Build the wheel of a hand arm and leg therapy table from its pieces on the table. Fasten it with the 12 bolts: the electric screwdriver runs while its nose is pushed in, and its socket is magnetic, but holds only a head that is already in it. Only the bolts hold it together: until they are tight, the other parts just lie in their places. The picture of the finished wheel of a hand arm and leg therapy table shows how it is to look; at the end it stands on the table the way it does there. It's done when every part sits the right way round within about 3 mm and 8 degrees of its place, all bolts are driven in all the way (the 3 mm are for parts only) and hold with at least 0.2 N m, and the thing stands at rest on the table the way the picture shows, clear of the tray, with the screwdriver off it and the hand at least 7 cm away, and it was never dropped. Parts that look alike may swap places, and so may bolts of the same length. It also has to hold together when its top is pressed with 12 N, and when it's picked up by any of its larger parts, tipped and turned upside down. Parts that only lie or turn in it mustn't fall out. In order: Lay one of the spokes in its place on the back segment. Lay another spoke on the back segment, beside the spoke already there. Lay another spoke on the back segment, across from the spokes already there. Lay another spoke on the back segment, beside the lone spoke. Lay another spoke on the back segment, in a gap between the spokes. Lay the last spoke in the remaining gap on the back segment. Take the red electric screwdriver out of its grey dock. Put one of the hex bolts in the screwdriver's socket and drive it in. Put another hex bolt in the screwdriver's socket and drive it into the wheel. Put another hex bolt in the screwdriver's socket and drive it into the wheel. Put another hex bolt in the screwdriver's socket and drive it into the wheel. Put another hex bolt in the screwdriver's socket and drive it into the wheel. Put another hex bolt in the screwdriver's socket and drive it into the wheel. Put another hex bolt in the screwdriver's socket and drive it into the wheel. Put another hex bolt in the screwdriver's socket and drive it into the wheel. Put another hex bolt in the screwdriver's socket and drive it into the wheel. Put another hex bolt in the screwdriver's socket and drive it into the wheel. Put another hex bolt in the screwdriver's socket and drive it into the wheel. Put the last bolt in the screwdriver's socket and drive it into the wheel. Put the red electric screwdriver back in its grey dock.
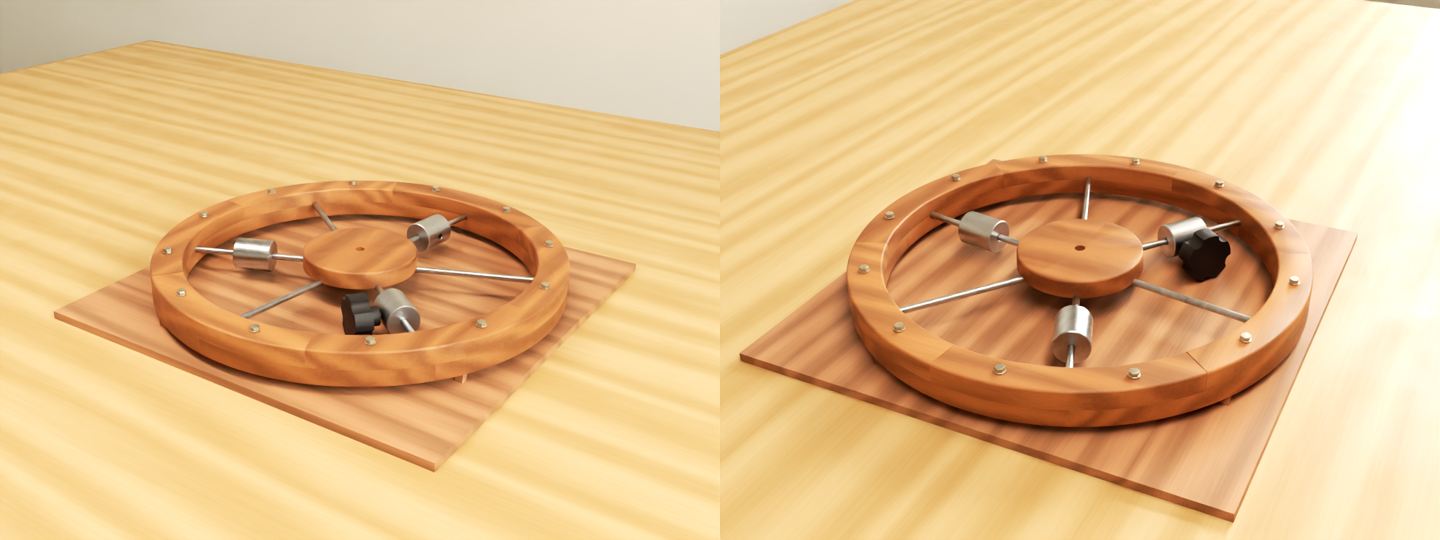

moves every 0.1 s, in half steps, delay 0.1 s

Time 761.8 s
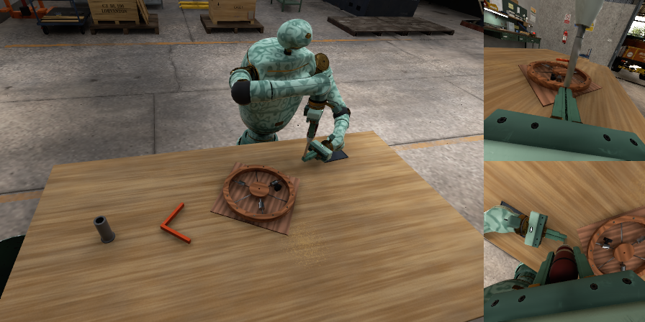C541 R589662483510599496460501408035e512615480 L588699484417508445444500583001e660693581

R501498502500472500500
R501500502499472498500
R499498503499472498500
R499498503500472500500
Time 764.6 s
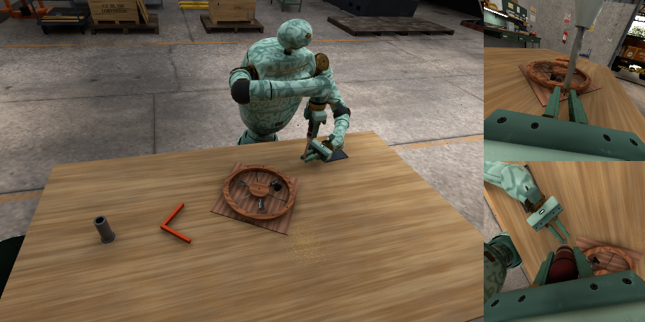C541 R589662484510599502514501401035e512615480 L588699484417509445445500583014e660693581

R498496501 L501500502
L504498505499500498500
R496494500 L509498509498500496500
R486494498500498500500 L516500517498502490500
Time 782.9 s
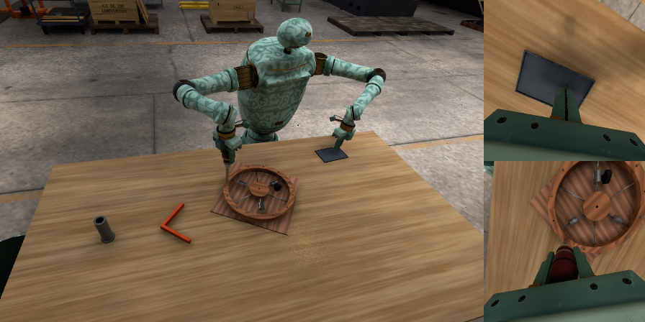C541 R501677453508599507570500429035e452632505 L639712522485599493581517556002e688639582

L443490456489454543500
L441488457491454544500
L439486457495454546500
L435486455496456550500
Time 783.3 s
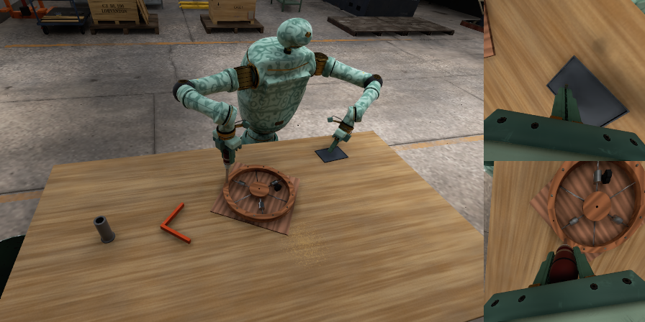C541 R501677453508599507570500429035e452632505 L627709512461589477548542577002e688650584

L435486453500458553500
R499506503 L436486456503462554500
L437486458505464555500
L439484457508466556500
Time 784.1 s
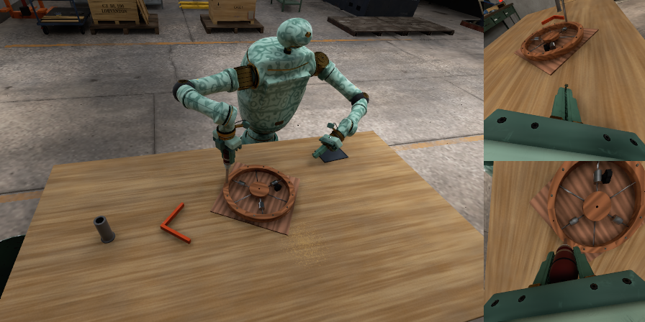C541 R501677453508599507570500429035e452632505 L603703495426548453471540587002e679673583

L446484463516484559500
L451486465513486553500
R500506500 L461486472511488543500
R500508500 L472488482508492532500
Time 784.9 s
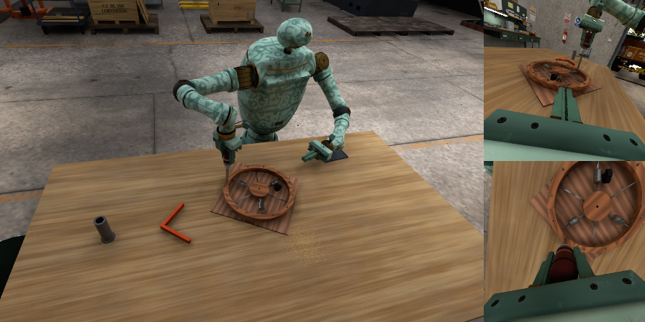C541 R501677453508599507570500429035e452632505 L588698484417509445445500583002e660692581

hold
hold
hold
hold
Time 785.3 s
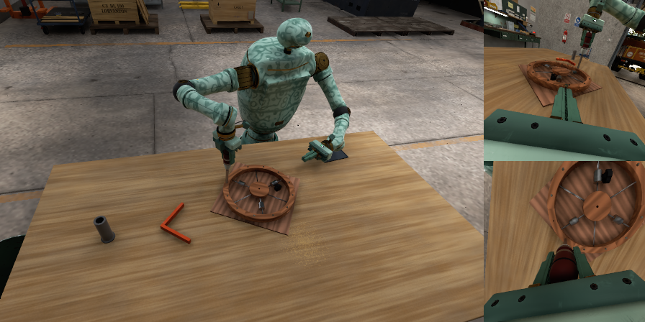C541 R501677453508599507570500429035e452632505 L588698484417509445445500583002e660692581

R499506503
hold
R498506501
hold
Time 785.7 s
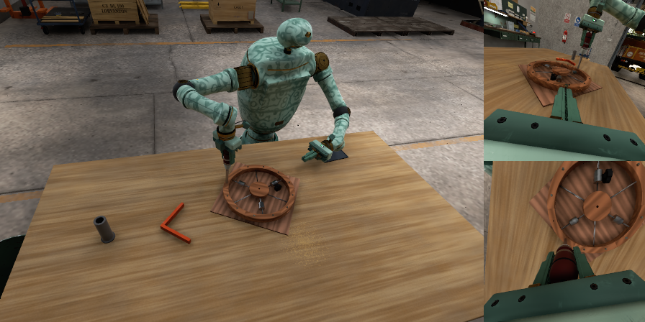C541 R501677453508599507570500429035e452632505 L588698484417509445445500583002e660692581

hold
hold
hold
hold
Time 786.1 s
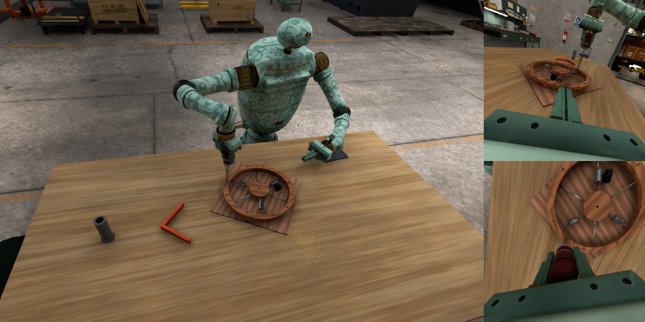C541 R501678453508599507570500429035e452632505 L588698484417509445445500583002e660692581

hold
hold
hold
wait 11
R498500501502498499500
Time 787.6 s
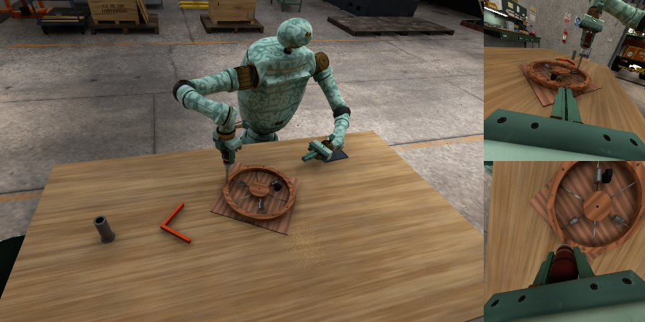C541 R501678453508599507570500429035e452632505 L588698484417509445445500583002e660692581

R498494501502496499500
R501492502500496500500
R502488504500496500500
R500486504
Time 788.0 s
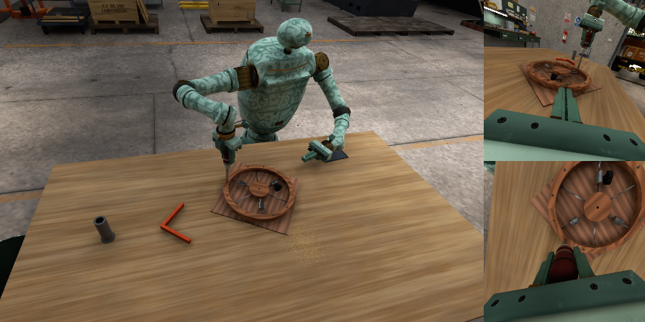C541 R501676453508599508572500431035e452632505 L588699483417509445445500583002e660692581

hold
R500496500
hold
hold
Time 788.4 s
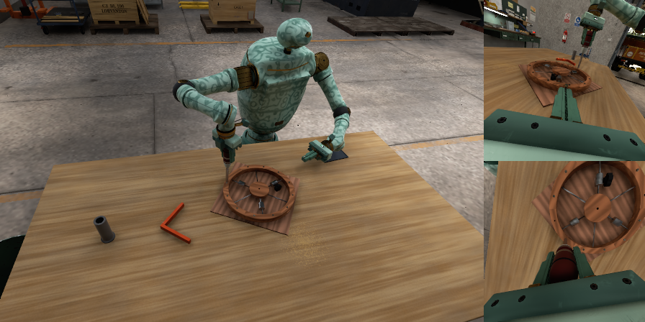C541 R501675453508599508572500431035e452631505 L588699483417509445445500583002e660692581

hold
R501492502
R503484501
R512474503500506500500
R527466507500516500500
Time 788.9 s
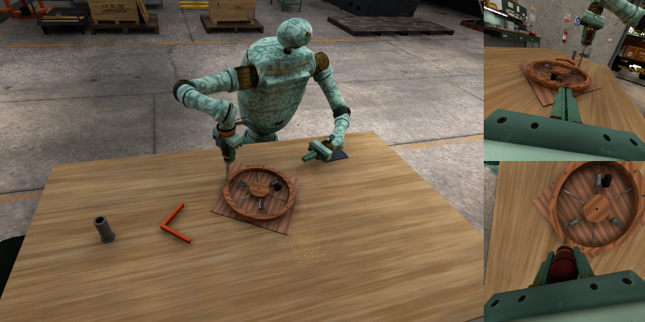C541 R501673453508599508572500430035e452631505 L588699483417509445445500583002e660692581

R546464514500528500500
R563466522500542500500
R576472527500554500500
R585478532500562500500e523476478
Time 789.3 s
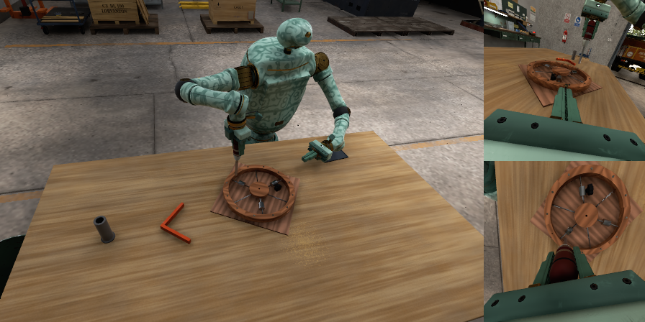C541 R513667457509599506552500414035e455628502 L588699483417509445445500583002e660692581

R587482531500564500500 Le504504500
R591482531499566498500e537476470
R593486530499566498500 Le506506499
R591480536499564498500e549470469 L499494503498500501500
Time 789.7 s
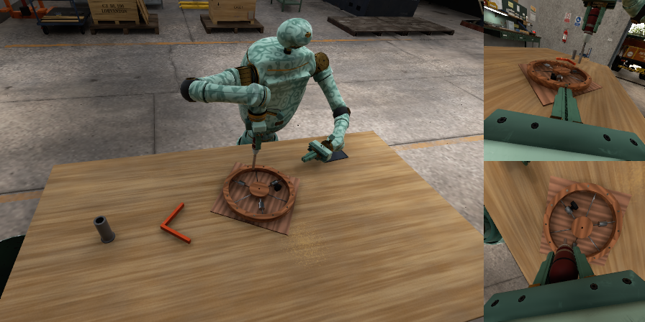C541 R534663464510599500500500400035e465623494 L588698483417509445445500583002e660692581

R589484536502566499500 L499502503
R587480533499566498500
R587482533499564498500
R590482534499566498500
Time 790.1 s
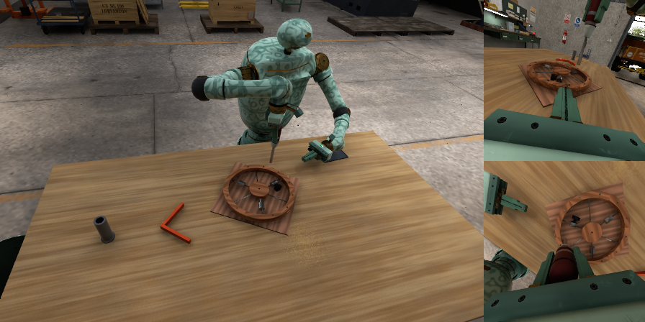C541 R551660470509599496458500409035e474618489 L588699483417508445445500583002e660693581

R595482534500566500500
R595484534500564500500
R592486533499562498500
R584492530499556498500
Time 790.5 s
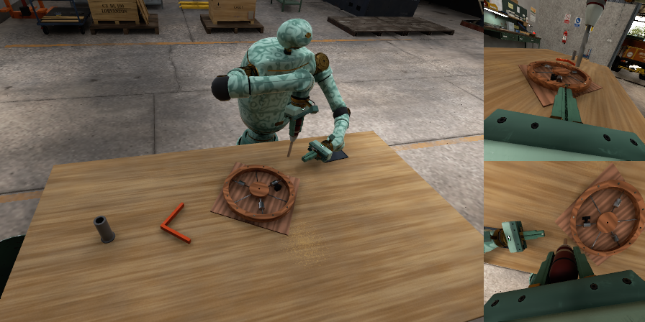C541 R573657478505599491417500444035e499613482 L588699483417508445445500583002e660693581

R572498522499542498500
R558506517499526498500
R541508512500514500500
R526508508
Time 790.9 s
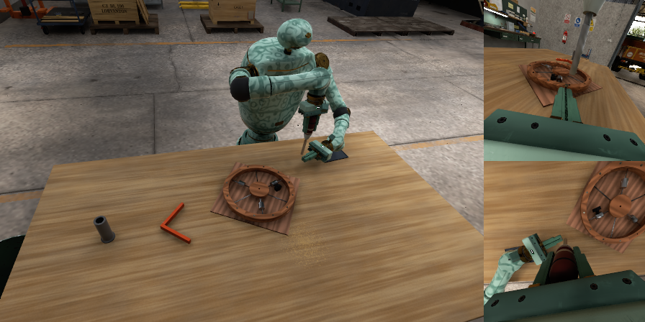C541 R587658483503599490406500465035e513613480 L588699483417508445445500583002e660693581

R512506503
R503502503499500498500
hold
R498496501
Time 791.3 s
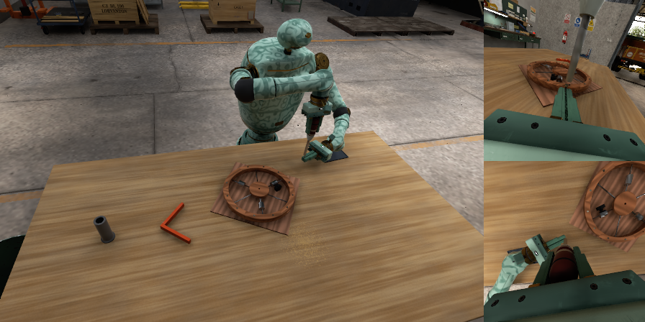C541 R588659483504599490406500465035e515613480 L588699483417508445445500583002e660693581

hold
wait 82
R501500502
R503504501
R502506499
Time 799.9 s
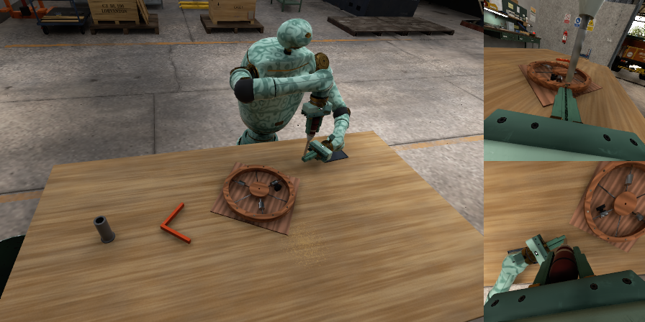C541 R588660483504599490406500465035e515613480 L588699483417508445445500583002e660693581

R500506500
R498506501
R499504503
R499502503500490500500
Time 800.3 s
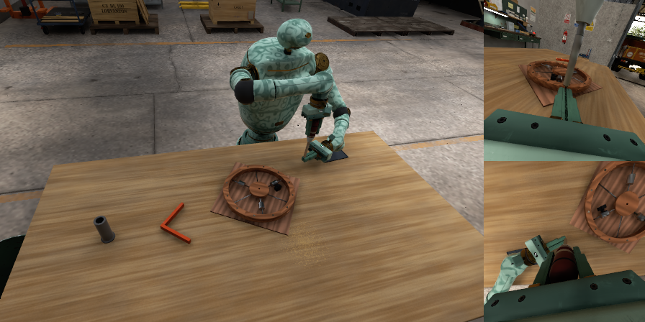C541 R589661483504599490406500465035e515615480 L588699483417509445445500583002e660693581

R500500504500478500500
R500498504500472500500
R502498504500470500500
R501498502502472499500
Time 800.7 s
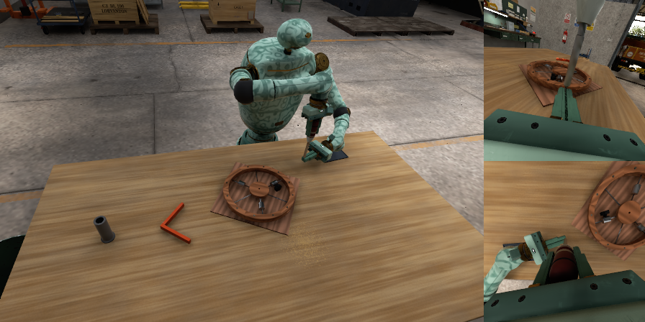C541 R589661483505599490415500448035e514614480 L588699483417509445445500583002e660693581

R501500502502472499500
R498500501500472500500
R498498501500472500500
R496498500500472500500
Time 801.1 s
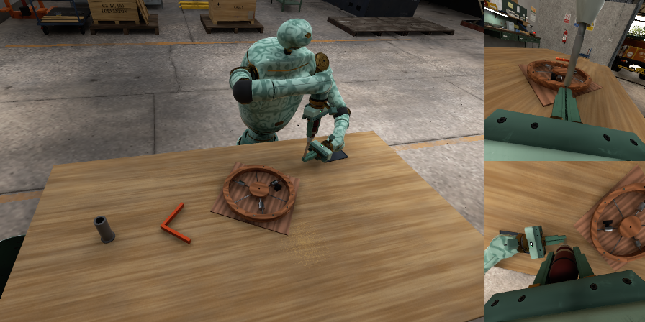C541 R589661483507599492428500431035e513614480 L588699483417509445445500583001e660693581

R498498501500472500500
R499498503500472500500
R502498504498472501500
R502500504500472500500
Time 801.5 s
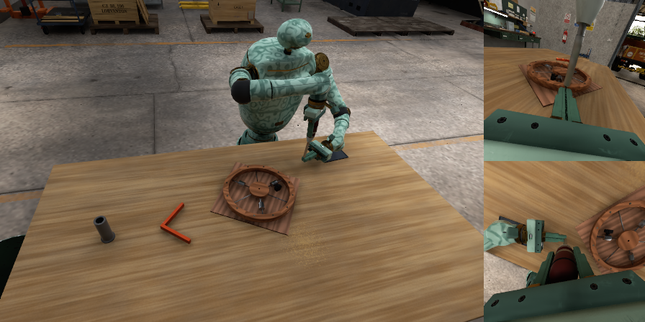C541 R589661483509599494442501419035e512614480 L588699483417509445445500583001e660693581

R501500502500472500500
R499498503500472500500
R499498503500472500500
R499498503500472500500
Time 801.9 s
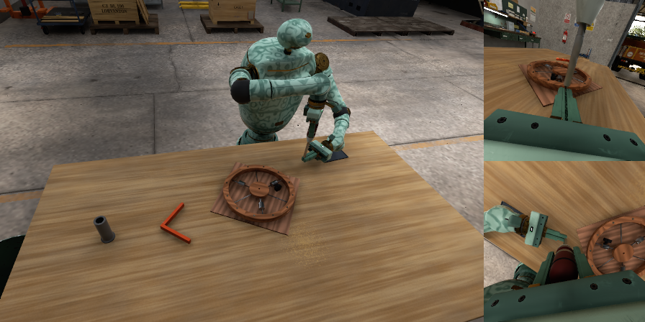C541 R589661483510599496463500407035e511614480 L588699483417509445445500583002e660693581

R501498502500472500500
R499498503500472500500
R499498503500472500500
R498498501500472500500
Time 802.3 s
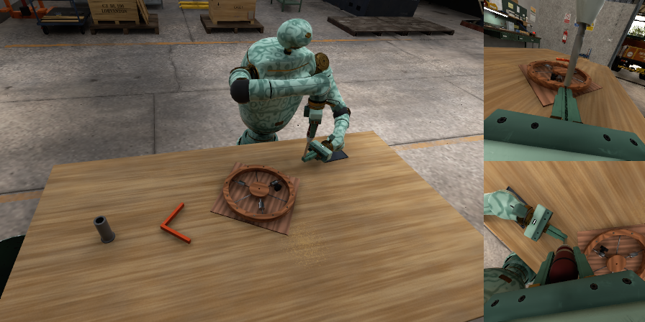C541 R589661483511599499484500401035e511614480 L588699483417509445445500583002e660693581

R500498500500472500500
R499498503500472500500
R499498503498472501500
R499500503498476501500
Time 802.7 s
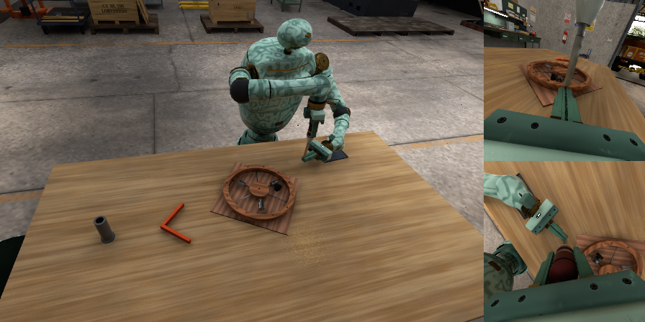C541 R589661484511599501503500400035e511614480 L588699483417509445445500583002e660693581

R498500501500482500500
R500500500500488500500
hold
R499498503
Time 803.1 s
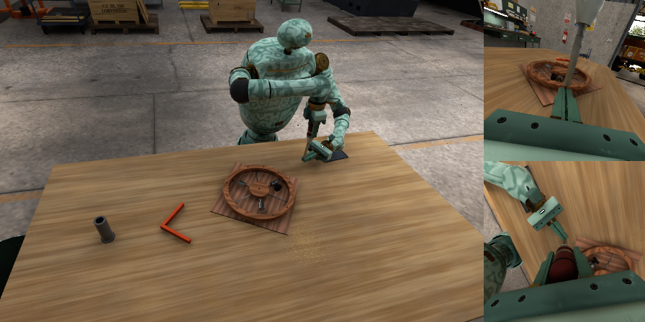C541 R589662483511599503515501401035e511614480 L588699483417509445444500583002e660693581

hold
hold
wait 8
R500498500
R500494500
